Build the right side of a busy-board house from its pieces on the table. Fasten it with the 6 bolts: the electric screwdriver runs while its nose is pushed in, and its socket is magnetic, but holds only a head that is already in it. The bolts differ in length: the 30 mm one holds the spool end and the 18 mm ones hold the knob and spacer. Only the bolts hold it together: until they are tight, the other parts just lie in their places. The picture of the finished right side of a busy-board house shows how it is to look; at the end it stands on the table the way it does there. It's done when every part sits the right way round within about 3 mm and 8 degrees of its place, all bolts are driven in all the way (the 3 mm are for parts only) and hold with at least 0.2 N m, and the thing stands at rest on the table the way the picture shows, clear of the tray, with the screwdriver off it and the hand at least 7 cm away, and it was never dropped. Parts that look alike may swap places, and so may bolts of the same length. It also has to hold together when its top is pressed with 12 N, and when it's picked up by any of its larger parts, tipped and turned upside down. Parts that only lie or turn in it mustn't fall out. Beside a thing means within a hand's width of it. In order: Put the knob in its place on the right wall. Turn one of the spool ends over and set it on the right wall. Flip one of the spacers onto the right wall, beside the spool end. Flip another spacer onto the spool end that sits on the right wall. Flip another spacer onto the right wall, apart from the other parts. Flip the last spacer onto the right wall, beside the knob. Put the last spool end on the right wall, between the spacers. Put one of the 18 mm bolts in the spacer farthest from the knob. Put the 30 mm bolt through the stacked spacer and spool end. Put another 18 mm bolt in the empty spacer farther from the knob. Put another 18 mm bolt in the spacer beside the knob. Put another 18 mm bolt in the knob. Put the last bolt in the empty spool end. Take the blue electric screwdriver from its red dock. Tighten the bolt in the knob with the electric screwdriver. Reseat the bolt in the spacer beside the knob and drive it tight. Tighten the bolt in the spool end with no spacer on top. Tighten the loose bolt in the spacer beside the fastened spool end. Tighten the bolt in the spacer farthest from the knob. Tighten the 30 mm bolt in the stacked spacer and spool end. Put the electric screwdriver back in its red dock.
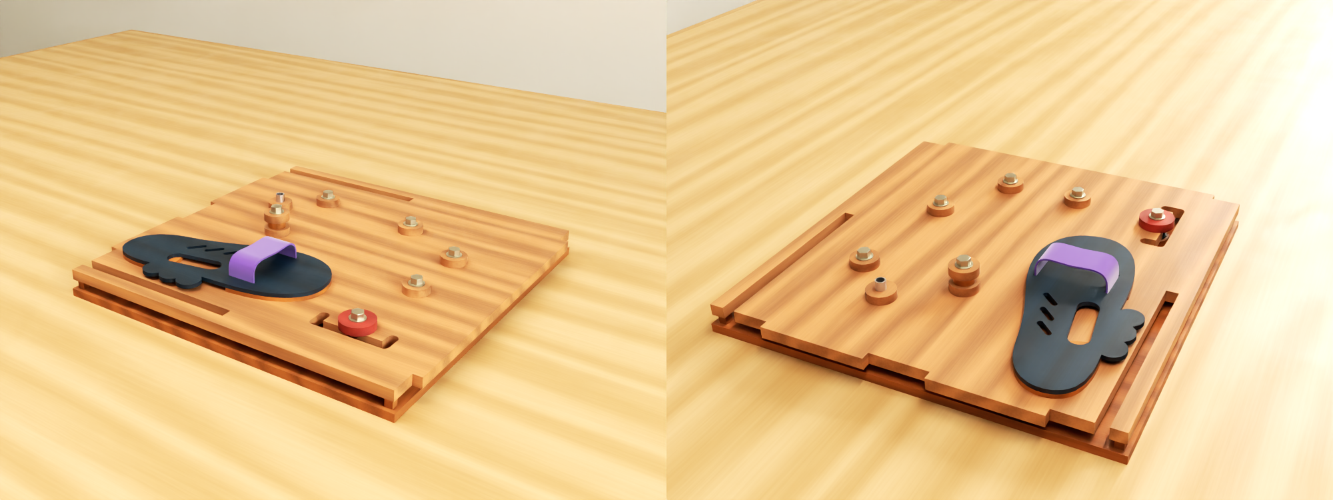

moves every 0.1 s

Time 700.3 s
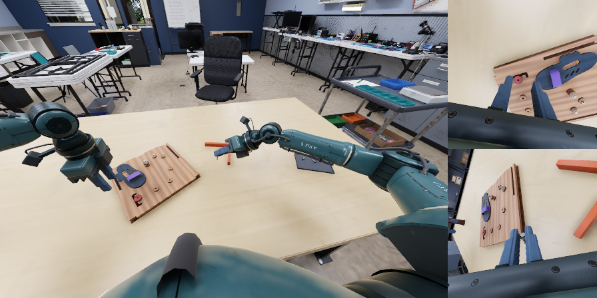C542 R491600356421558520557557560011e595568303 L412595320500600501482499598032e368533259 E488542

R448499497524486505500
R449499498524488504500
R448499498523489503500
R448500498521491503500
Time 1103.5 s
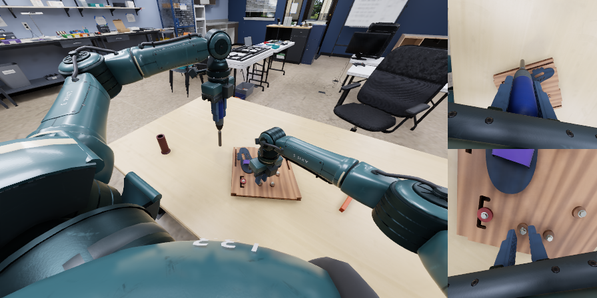C543 R535627338500600500592500540021e568556272 L495572369501600500560499580032e426528341 E535543

R501508500
R500504500
R499502499
hold
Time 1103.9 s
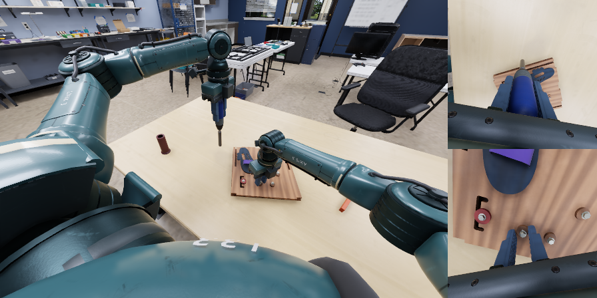C543 R535629338500600500592500540021e568557272 L495572369501600500560499580032e426528341 E535543

R501501500
R501500501500500500479
R500500500
hold
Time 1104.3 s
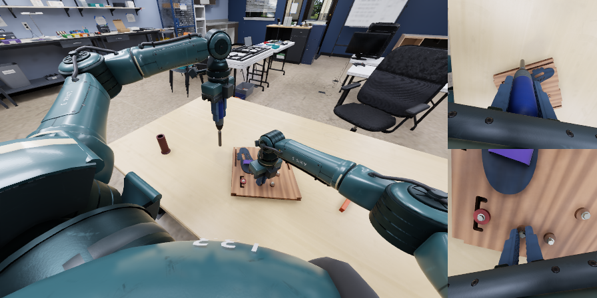C543 R535629338500600500592500540012e568557272 L495572369501600500560499580032e426528341 E535543

hold
hold
hold
hold
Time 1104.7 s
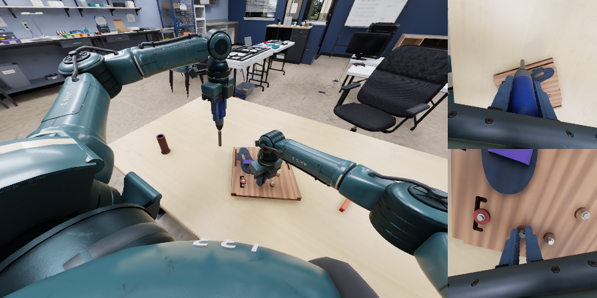C543 R535629338500600500592500540011e568557272 L495572369501600500560499580032e426528341 E535543

hold
hold
hold
hold
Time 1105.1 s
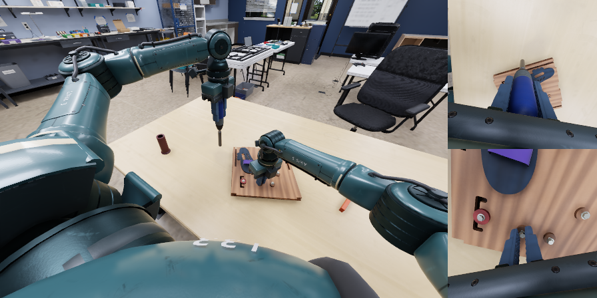C543 R535629338500600500592500540011e568557272 L495572369501600500560499580032e426528341 E535543

hold
hold
hold
hold
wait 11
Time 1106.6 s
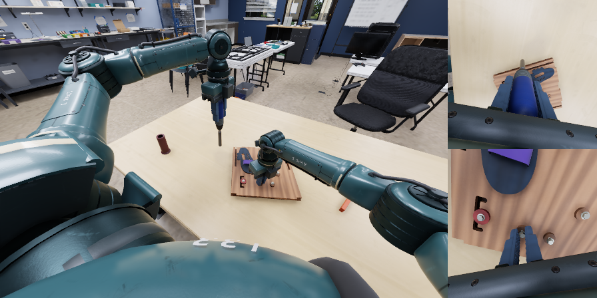C543 R535629338500600500592500540011e568557272 L495572369501600500560499580032e426528341 E535543

hold
R499499500
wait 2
R500498500
hold
R500497500
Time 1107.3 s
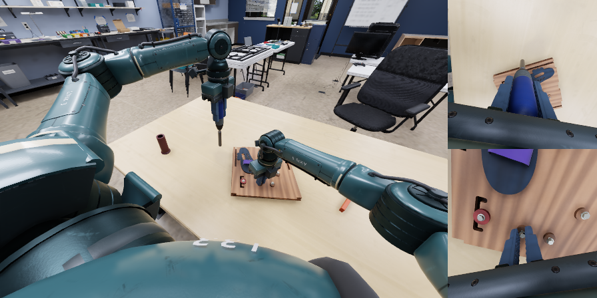C543 R535629338500600500592500540011e568557272 L495572369501600500560499580032e426528341 E535543

hold
hold
hold
hold
hold
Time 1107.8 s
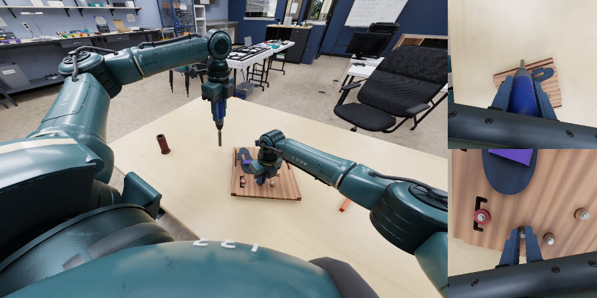C543 R535629338500600500592500540011e568557272 L495572369501600500560499580032e426528341 E535543

hold
hold
hold
hold
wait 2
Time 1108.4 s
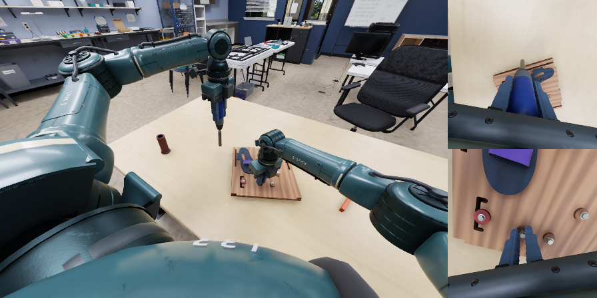C543 R535629338500600500592500540011e568557272 L495572369501600500560499580032e426528341 E535543

hold
hold
hold
hold
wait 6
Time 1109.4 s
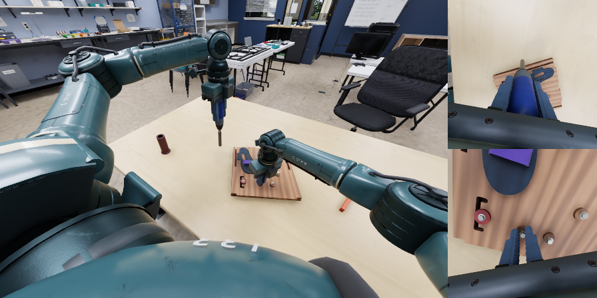C543 R535629338500600500592500540011e568557272 L495572369501600500560499580032e426528341 E535543

hold
hold
hold
hold
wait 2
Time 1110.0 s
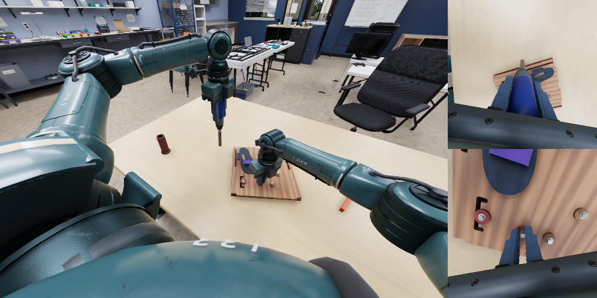C543 R535629338500600500592500540011e568557272 L495572369501600500560499580032e426528341 E535543

hold
hold
hold
hold
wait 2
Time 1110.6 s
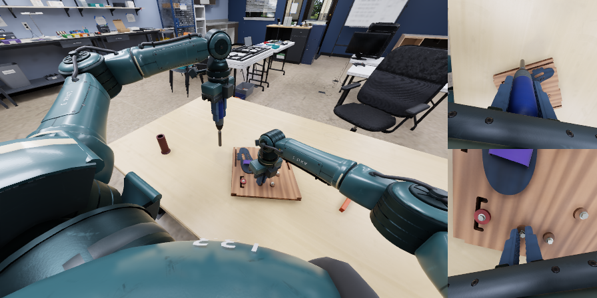C543 R535629338500600500592500540011e568557272 L495572369501600500560499580032e426528341 E535543

hold
hold
hold
hold
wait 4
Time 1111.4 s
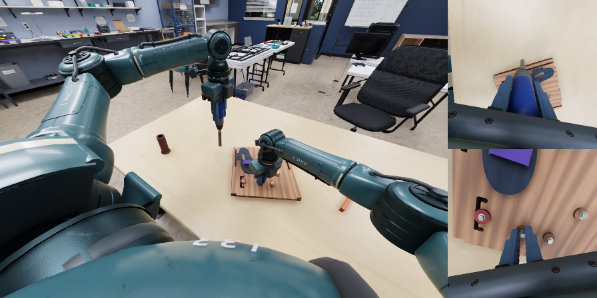C543 R535629338500600500592500540011e568557272 L495572369501600500560499580032e426528341 E535543

hold
hold
hold
hold
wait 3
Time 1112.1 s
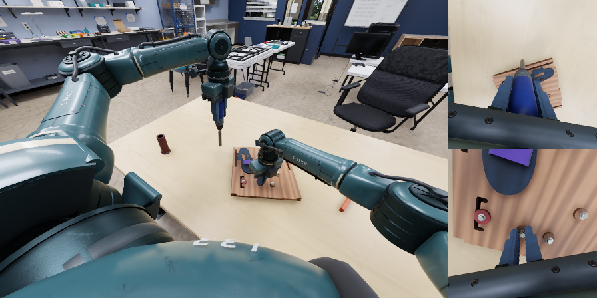C543 R535629338500600500592500540011e568557272 L495572369501600500560499580032e426528341 E535543

hold
hold
hold
hold
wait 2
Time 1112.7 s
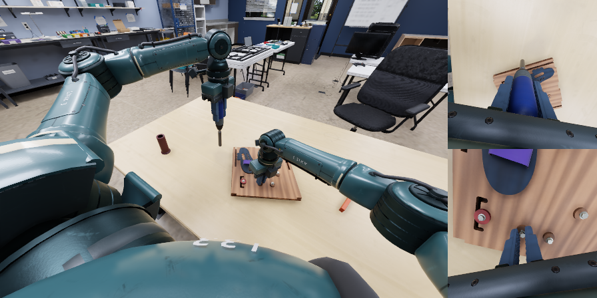C543 R535629338500600500592500540011e568557272 L495572369501600500560499580032e426528341 E535543

hold
hold
hold
hold
hold
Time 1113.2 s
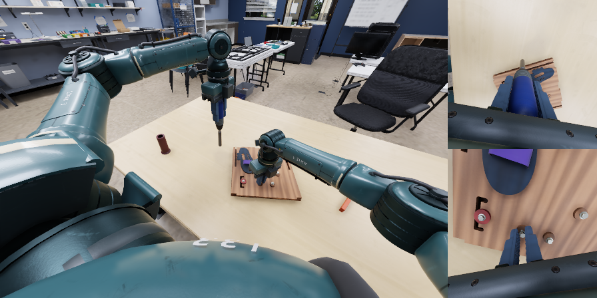C543 R535629338500600500592500540011e568557272 L495572369501600500560499580032e426528341 E535543

hold
hold
hold
hold
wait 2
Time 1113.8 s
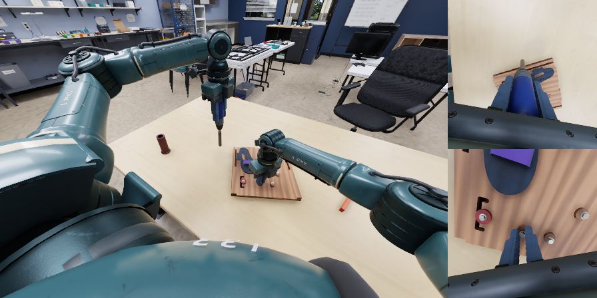C543 R535628338500600500591500540011e568557272 L495572369501600500560499580032e426528341 E535543

hold
hold
R501501500
hold
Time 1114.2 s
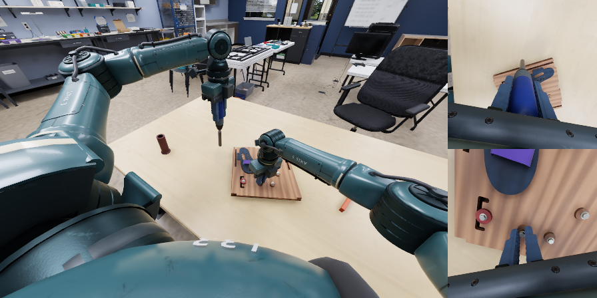C543 R535628338500600500591500540011e568557272 L495572369501600500560499580032e426528341 E535543

hold
hold
hold
hold
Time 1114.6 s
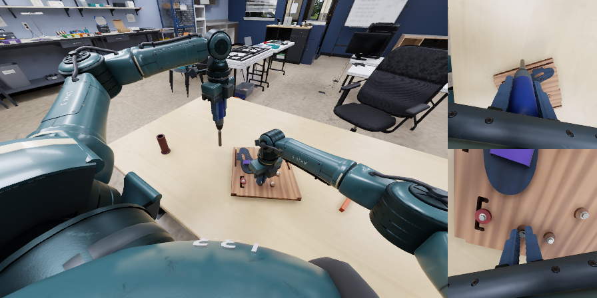C543 R535628338500600500592500540011e568557272 L495572369501600500560499580032e426528341 E535543

hold
hold
hold
hold
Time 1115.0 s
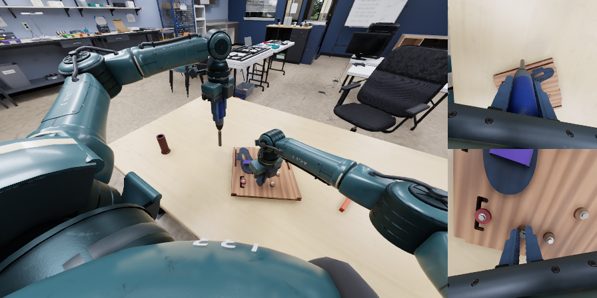C543 R535628338500600500592500540011e568557272 L495572369501600500560499580032e426528341 E535543

hold
hold
hold
hold
